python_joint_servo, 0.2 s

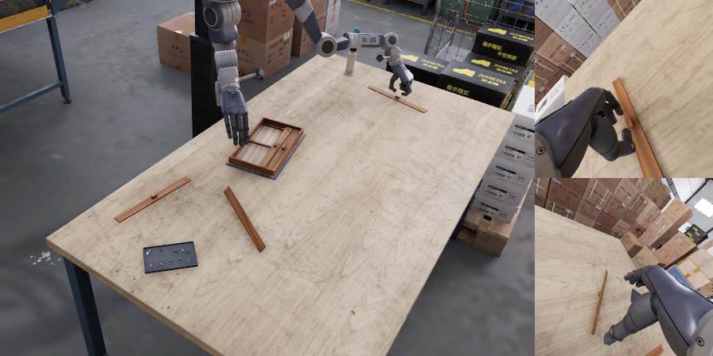R joints 10 7 41 129 4 -84 -10, 347 -463 222, 18 -17 -97, 72 -65 24, 96, tips 15 -12 123, 21 106 124, 4 106 125, -13 107 122, -28 104 102. L joints 34 41 18 47 21 -68 -64, 548 494 24, 0 0 -100, -99 17 0, 15, tips 17 -26 106, 17 -68 107, 6 -44 74, -10 -41 66, -21 -39 59. Torso joints 610. Base. Camera 1088 -1570 1115, -39 68 -62, 84 54 7
right.servo_j([0.175, 0.127, 0.719, 2.258, 0.069, -1.472, -0.170])
right.gripper.move(0.096)
right.move_thumb(0.015, -0.012, 0.123)
right.move_index(0.021, 0.106, 0.124)
right.move_middle(0.004, 0.106, 0.125)
right.move_ring(-0.013, 0.107, 0.122)
right.move_little(-0.028, 0.104, 0.102)
left.servo_j([0.585, 0.711, 0.321, 0.822, 0.371, -1.180, -1.124])
left.gripper.move(0.015)
left.move_thumb(0.017, -0.026, 0.106)
left.move_index(0.017, -0.068, 0.107)
left.move_middle(0.006, -0.044, 0.074)
left.move_ring(-0.010, -0.041, 0.066)
left.move_little(-0.021, -0.039, 0.059)
torso.move(0.610)
base.move(0.000, 0.000, 0.000)

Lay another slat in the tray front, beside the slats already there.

left.servo_j([0.587, 0.709, 0.324, 0.772, 0.380, -1.132, -1.150])
left.move_ring(-0.010, -0.041, 0.065)
base.move(0.000, 0.000, 0.001)
